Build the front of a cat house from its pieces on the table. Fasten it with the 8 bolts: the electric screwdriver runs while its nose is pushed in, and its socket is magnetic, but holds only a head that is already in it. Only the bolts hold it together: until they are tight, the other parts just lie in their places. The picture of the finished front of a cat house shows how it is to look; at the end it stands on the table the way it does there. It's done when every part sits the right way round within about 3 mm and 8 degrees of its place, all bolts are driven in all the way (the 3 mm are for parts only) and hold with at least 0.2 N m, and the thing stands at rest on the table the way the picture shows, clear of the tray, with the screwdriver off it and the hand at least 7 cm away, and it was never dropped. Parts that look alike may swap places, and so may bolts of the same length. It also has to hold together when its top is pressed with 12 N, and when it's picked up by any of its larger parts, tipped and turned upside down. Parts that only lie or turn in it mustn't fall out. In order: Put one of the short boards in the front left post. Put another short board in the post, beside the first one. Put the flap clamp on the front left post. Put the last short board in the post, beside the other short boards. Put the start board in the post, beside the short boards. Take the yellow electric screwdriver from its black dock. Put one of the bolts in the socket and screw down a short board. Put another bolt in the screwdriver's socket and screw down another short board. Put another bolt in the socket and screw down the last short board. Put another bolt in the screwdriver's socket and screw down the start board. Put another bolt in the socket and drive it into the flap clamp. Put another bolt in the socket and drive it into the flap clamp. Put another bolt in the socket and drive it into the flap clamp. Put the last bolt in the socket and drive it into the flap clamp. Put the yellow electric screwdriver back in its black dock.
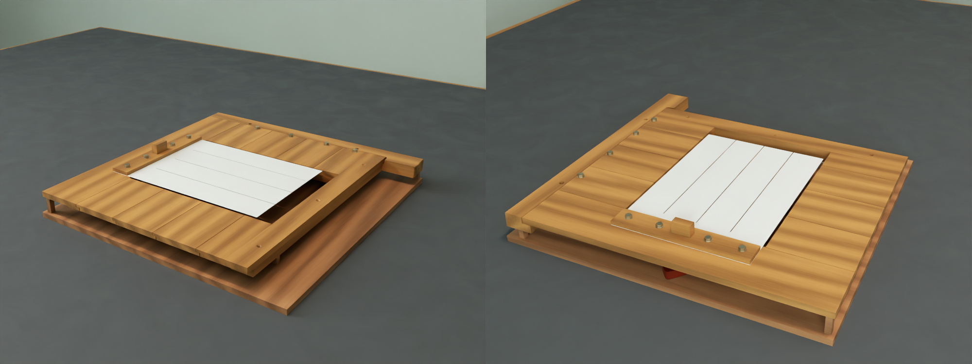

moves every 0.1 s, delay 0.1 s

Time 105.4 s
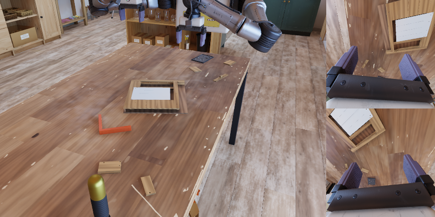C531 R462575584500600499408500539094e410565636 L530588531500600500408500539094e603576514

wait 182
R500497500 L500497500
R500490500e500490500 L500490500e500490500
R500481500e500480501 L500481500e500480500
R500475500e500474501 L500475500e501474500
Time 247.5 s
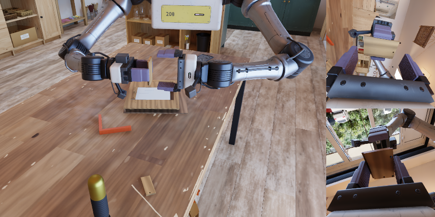C531 R492580436599500487513499599054e408593513 L496580436401500514500400500094e614584468

L486501500
L489501500
L493500501
hold
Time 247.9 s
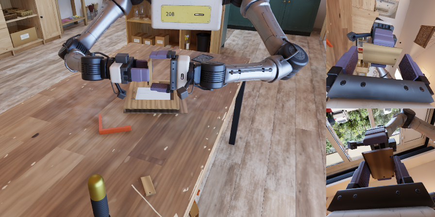C531 R491580436599501487513499599054e408593513 L491580436401500514500400500094e609585467

hold
L500501500500500500497
hold
L500500500
L500500500500500500497
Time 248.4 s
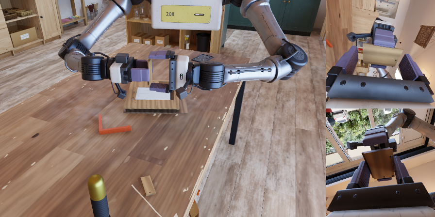C531 R491580436599501487513499599054e408593513 L491580436401500514500400500091e609585467

hold
L500500500500500500497
hold
L500500500500500500497
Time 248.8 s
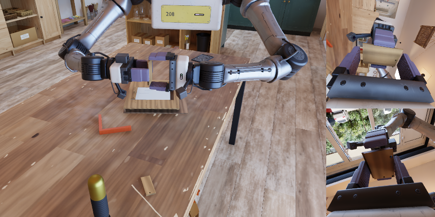C531 R491580436599501487513499599054e408593513 L491580436401500514500400500085e609585467

hold
L500500500500500500497
hold
L500500500500500500497
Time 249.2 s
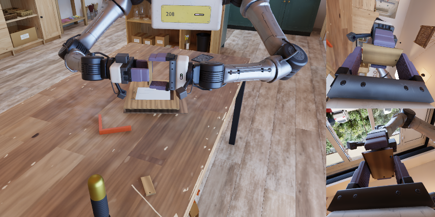C531 R491580436599501487513499599054e408593513 L491580436401500514500400500079e609585467

hold
L500500500500500500497
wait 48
R500500500500500500514
hold
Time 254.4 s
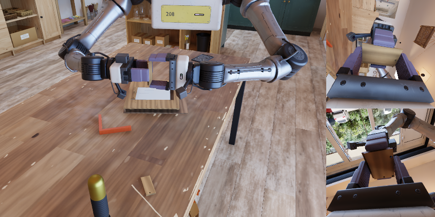C531 R491580436599501487513499599054e408593513 L491580436401500514500400500076e609585467

hold
hold
hold
hold
R498500500500500500526
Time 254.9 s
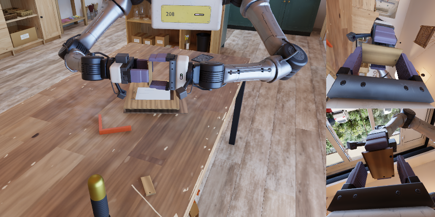C531 R491580436599501487513499599068e408593513 L491580436401500514500400500076e609585467

R493500501
R485500503500500501500 L501500500
R476501506500500503500 L505500499
R470504511501500509500 L508501500500501499500
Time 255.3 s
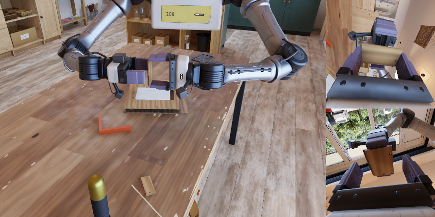C531 R487580437599502487513500599094e405592516 L491580436401500514500400500076e610585468

R467508518503500519500 L511504504500503497500
R465511524504499528500 L510509511499505494500
R464513529505499534500 L504516521497510490500
R462514532505500538500 L500521531496514486500e501478488
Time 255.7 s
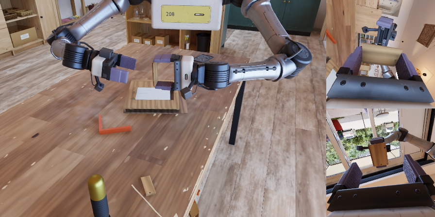C531 R472584445593534488513500599094e389575524 L495583440402507520493400502076e614582467

R460515532505500540500 L496526538494517483500
R459515531506500540500 L494529542493518482500
R458513530506500540500 L493528544492518482500
R458512530506499539500 L494528544490518482500e478475484
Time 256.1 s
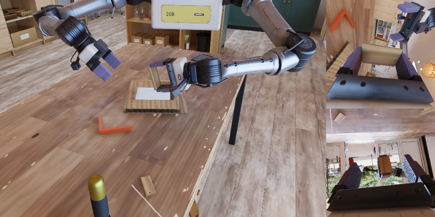C531 R455591459558581492513500599094e381559531 L493595457415533542470406515076e609572461

R459510529506499538500 L495528543488519483500
R465508526505500533500 L496528542488519484500
R476505520504500524500 L495529542487518485500
R487503513503499515500 L495530543486518486500e458479489
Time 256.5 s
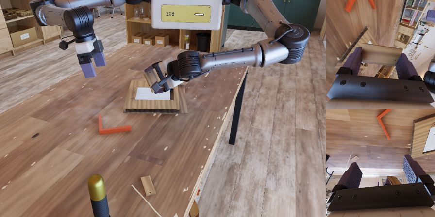C531 R438595471509600498513501599094e379554533 L490608476441560554456420541076e596563455

R495502505 L495529542485518487500
R499501501500500502500 L493528540484518488500
L492527539483518489500
L492526539482518490500
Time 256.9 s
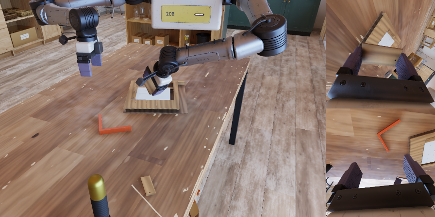C531 R436595473499600499513501599094e379554533 L487621495469581549458442570076e574555452

L493525538482519492500
L493525538481519493500
L494526537481518495500e445505521
L493526536481518496500e456524525
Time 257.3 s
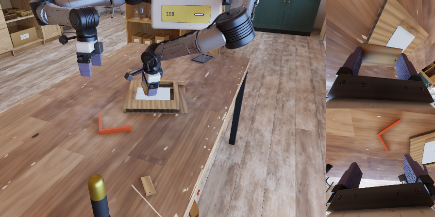C531 R436595473499600500513501599094e379554533 L484633512492595529476470592076e548554459

L493525535482517497500e466538529
L493522531484514499500e473539529
L494516522488510500500e483531522
L497508513492507500500e491521514
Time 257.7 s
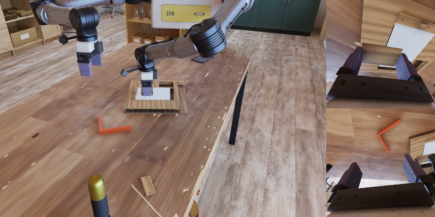C531 R436596473499600500513500599094e379554533 L481643526499600505498495600076e536569470

L499502505
hold
hold
hold
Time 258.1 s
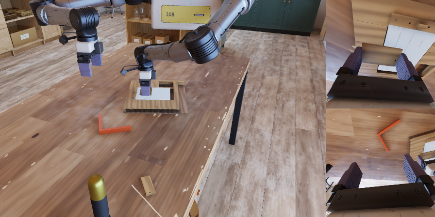C531 R436595473500600499513501599094e379554533 L481645528500600500502500600076e535571472

hold
B499500500
B492502500
B480506500
B467510500
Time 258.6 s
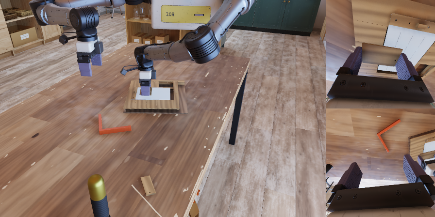C531 R436595475499600499513501599094e381554536 L481644529499600500502500600076e536571475

B455513499
B447515499
B444516500
B444516500
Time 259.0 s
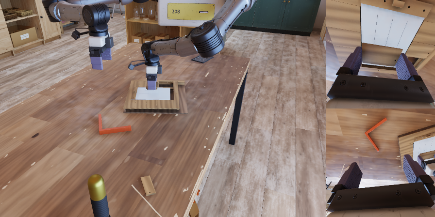C531 R445595495500600500513500599094e390554557 L490645550500600500502500600076e545571496

B448515500
B456512500
B467509499
B481506499
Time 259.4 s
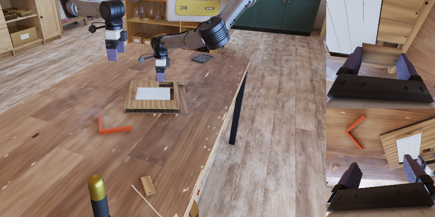C531 R454596517500600500513500599094e398554577 L499645571500600501502499600076e553571515

hold
L499500496
hold
hold
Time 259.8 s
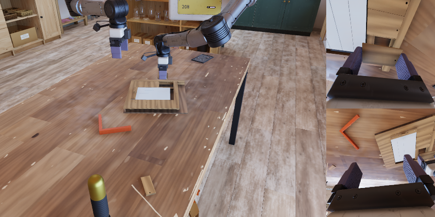C531 R454595518499600499513501599094e398554578 L500645573499600500502500600076e554571517

hold
hold
hold
hold
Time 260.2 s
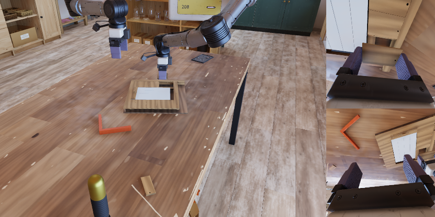C531 R455595519500600499513501599094e398554578 L500645573500600500502500600076e554571517

hold
hold
hold
hold
hold
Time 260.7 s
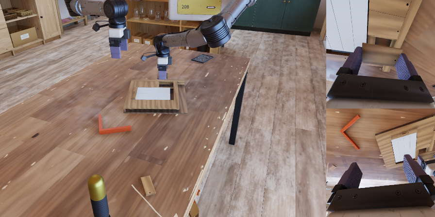C531 R455595519500600499513501599094e398554578 L500645573500600500502500600076e554571517

L501503501
L503511502e507516504
L504516503e511524506
L503511502
hold
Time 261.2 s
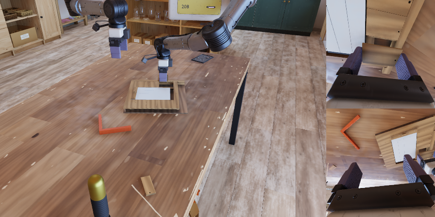C531 R455595519500600500513501599094e398554578 L501649574500600501502499600076e557578518

hold
L500500500
hold
hold
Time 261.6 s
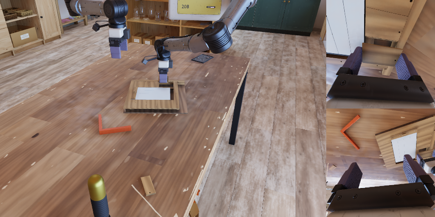C531 R455595519500600500513501599094e398554578 L501650574500600500502500600076e557578518

hold
hold
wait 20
L500504499e504509502
L500510498500500499500e509519505
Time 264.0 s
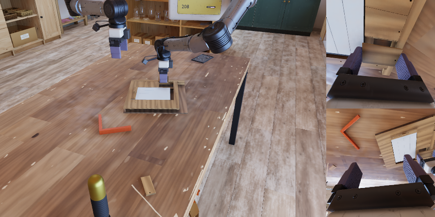C531 R455595519500600499513501599094e398554578 L501650574499600500502500600076e557579519

L501514498499499499500e511524508
L501515499e512524510
L501512500e510520509
L501508500e507514506
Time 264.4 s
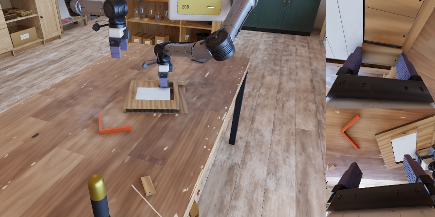C531 R455595519500600499513501599094e398554578 L501656573501600499501501600076e562589522

L500504501e505510505
Le505509505
L499501501e505509505
Le505508505
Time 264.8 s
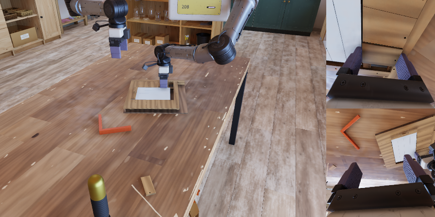C531 R455595519500600499513501599094e398554578 L501657574500600499501501600076e564593525

Le505508505
hold
L500501501e503506503
L500501501500500500509
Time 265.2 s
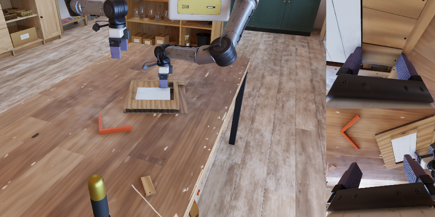C531 R455595519500600500513501599094e398554578 L501657574500600499501501600076e566596526

hold
hold
hold
L500501500
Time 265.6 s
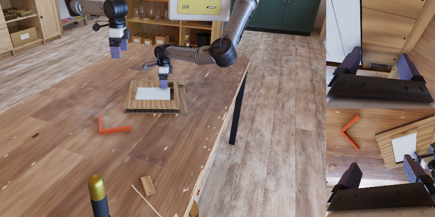C531 R455595519500600500513501599094e398554578 L501657574500600499501501600085e566597526

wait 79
L500499499
L499495499
L500488498500500500509
L504481494500499500500
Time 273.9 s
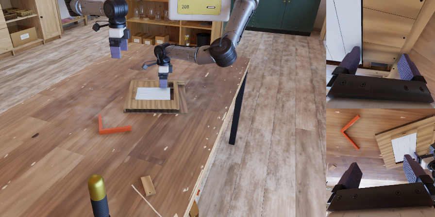C531 R455595519500600500513501599094e398554578 L501655573500600499501501600085e566596526

L509478486500497500500
L514480474500496500500
L518485465500495500500
L523490460500494499500
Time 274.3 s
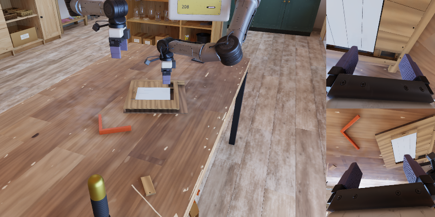C531 R455595519500600499513501599094e398554578 L507646563500600499496501600094e574591518

L525492459500493499500
L525494459500493500500
L525495458500493500500e538485482
L526495457500493500500
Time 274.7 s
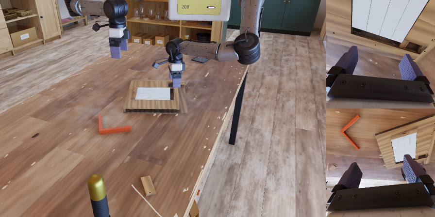C531 R455595519500600499513501599094e398554578 L518643545501600499485501599094e591586509

L527495457500493500500
L527496458500493500500
L526497457500493500500
L524498457500493500500
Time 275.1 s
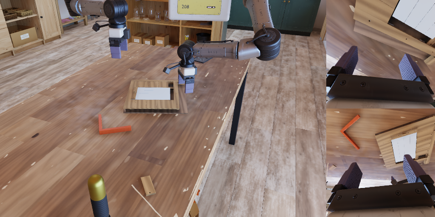C531 R455595519500600499513501599094e398554578 L530641526500600500474500597094e608580505

L523499457500493500500
L524500457500493500500e527487497
L524501457499493500500
L523501458499493500500
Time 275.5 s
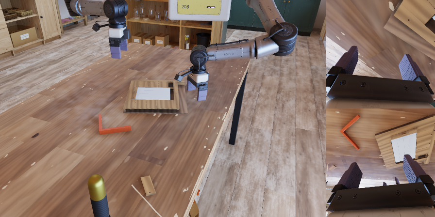C531 R455595519500600499513501599094e398554578 L541641507500600500464501593094e620575504

L523502458500493500500
L524503457500493500500
L525504456500493500500
L525505457500493500500
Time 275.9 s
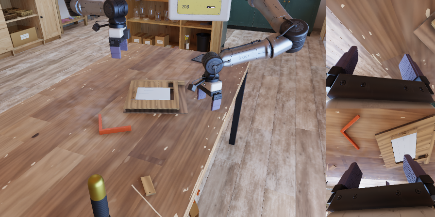C531 R455595519500600499513501599094e398554578 L551642488500600500455500589094e628572505

L525506458499493500500e509494500
L523507458499494500500
L519506462500495500500
L514504473500496500500
